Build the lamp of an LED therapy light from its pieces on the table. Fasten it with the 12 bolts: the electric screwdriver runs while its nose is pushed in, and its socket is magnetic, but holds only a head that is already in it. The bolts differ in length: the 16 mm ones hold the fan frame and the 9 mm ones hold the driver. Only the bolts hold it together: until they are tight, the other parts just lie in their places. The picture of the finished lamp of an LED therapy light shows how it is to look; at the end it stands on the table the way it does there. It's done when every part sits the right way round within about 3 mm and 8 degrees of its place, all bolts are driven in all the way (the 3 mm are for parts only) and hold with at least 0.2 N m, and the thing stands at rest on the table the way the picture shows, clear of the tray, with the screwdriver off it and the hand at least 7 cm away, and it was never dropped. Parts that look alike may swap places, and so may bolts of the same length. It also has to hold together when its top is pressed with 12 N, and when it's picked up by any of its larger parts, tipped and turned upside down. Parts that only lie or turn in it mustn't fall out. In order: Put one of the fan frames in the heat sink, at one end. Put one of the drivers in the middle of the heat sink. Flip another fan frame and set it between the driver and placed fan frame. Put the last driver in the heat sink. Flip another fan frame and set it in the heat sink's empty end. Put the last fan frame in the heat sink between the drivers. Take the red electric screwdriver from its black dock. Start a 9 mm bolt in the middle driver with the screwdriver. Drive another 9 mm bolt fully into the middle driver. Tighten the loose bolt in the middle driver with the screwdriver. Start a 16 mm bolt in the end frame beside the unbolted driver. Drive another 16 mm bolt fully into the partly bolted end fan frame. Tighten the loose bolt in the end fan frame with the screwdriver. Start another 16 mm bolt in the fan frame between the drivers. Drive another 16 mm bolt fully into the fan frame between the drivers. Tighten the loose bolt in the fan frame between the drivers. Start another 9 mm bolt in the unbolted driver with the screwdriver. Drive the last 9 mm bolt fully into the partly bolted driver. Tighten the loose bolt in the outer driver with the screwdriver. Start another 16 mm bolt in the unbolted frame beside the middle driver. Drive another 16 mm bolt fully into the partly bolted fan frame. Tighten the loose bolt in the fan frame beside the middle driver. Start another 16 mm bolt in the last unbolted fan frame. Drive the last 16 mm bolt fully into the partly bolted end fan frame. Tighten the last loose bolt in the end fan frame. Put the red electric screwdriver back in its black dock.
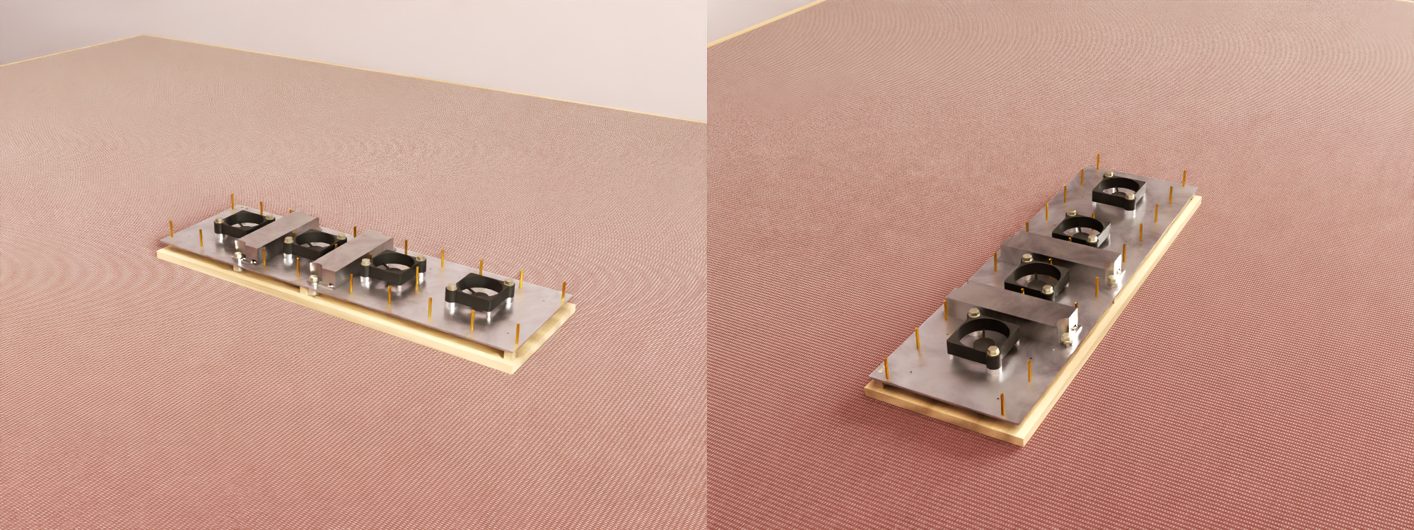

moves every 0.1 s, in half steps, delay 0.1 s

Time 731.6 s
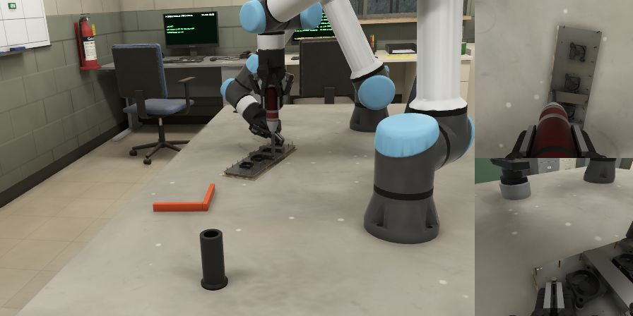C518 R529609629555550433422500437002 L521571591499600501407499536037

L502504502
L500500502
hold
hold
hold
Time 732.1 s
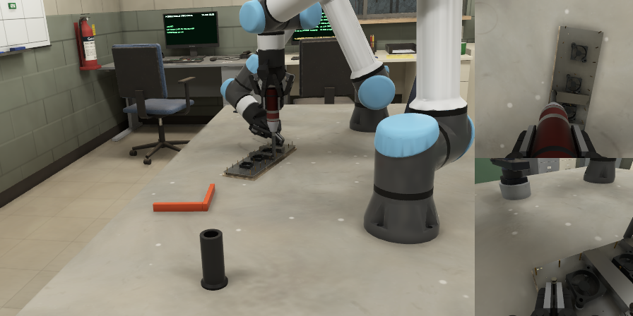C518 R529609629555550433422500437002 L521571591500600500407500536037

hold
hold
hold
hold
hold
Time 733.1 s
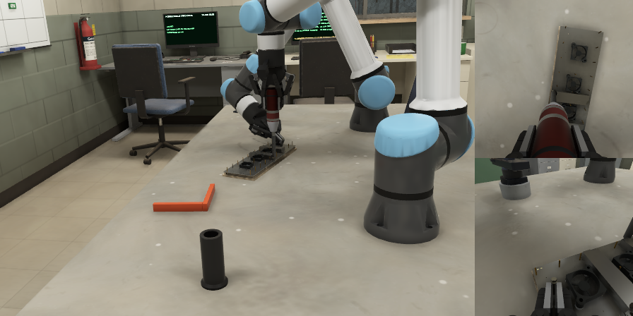C518 R529609629555550433422500437002 L521571591500600500407500536037

hold
hold
hold
hold
hold
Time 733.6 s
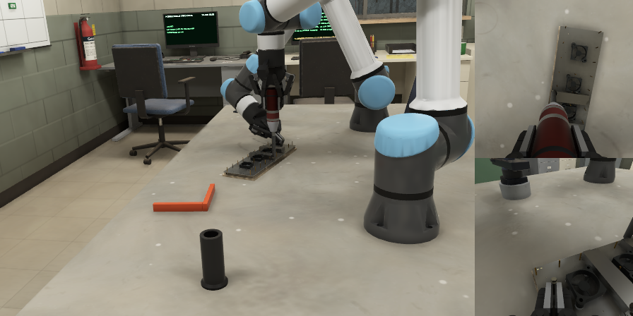C518 R529609629555550433422500437002 L521571591500600500407500536037

hold
hold
hold
hold
hold
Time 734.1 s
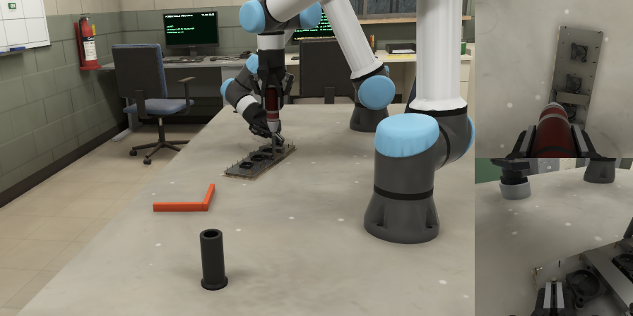C518 R529609629555550433422500437002 L521571591500600500407500536037

hold
hold
hold
hold
hold
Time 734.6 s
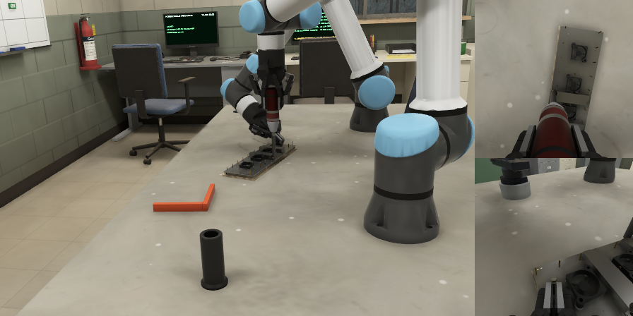C518 R529609629555550433422500437002 L521571591500600500407500536037

hold
hold
hold
hold
hold
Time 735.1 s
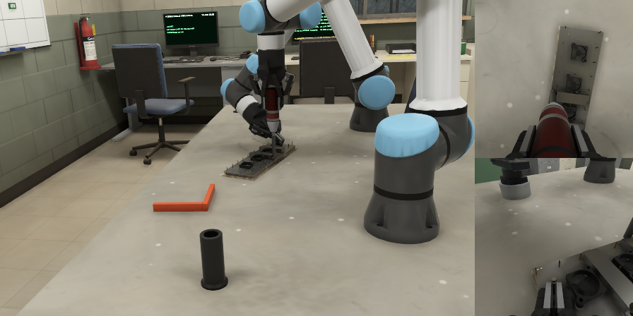C518 R529609629555550433422500437002 L521571591500600500407500536037

hold
hold
hold
hold
hold
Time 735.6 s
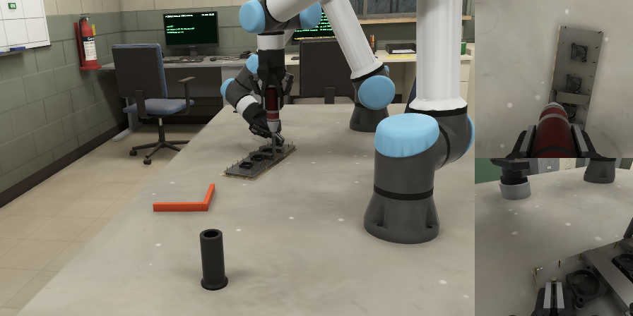C518 R529609629555550433422500437002 L521571591500600500407500536037

hold
hold
hold
hold
hold
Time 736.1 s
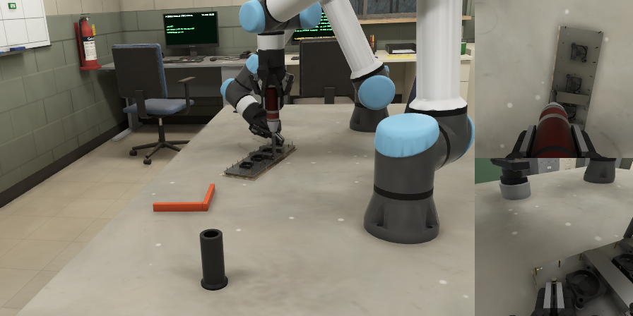C518 R529609629555550433422500437002 L521571591500600500407500536037

hold
hold
hold
hold
hold
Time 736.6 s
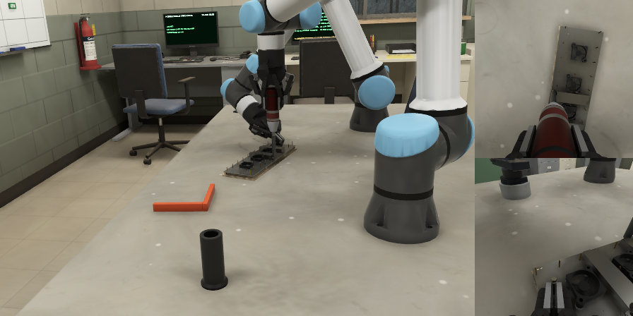C518 R529609629555550433422500437002 L521571591500600500407500536037

hold
hold
hold
hold
hold
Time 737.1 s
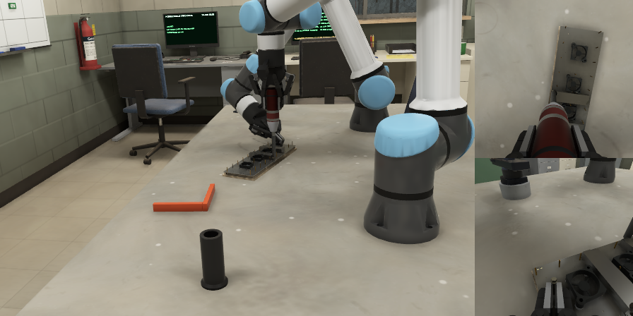C518 R529609629555550433422500437002 L521571591500600500407500536037

hold
hold
hold
hold
hold
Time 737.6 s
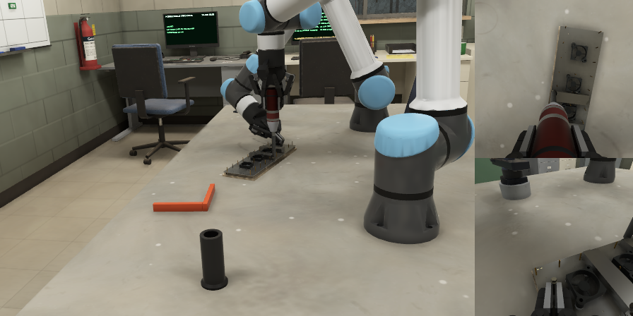C518 R529609629555550433422500437002 L521571591500600500407500536037

hold
hold
hold
hold
hold
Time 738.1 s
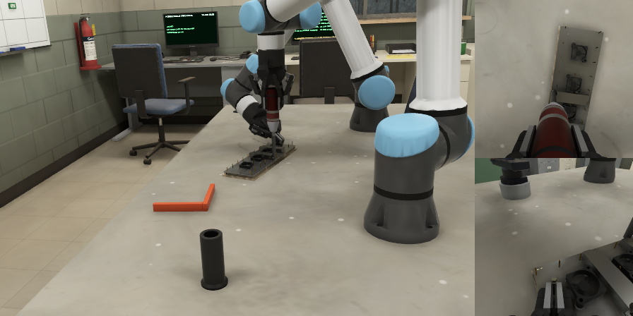C518 R529609629555550433422500437002 L521571591500600500407500536037

hold
hold
hold
hold
hold
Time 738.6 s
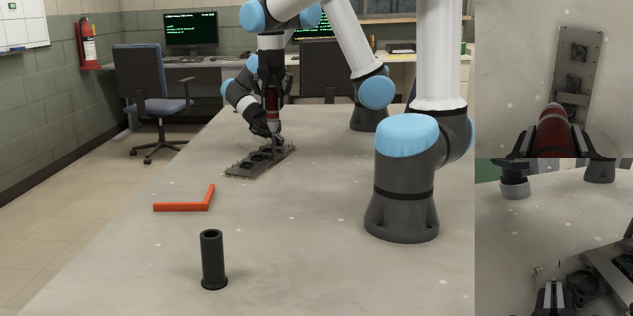C518 R529609629555550433422500437002 L521571591500600500407500536037

hold
hold
hold
hold
hold
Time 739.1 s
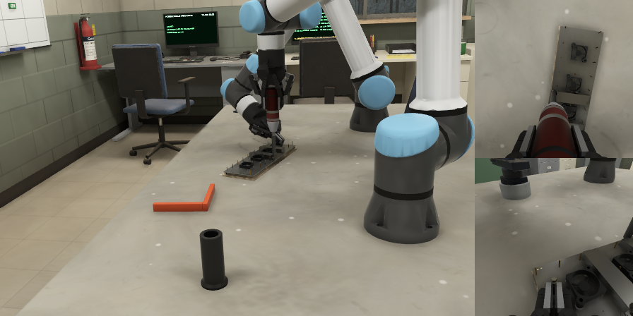C518 R529609629555550433422500437002 L521571591500600500407500536037

hold
hold
hold
hold
hold
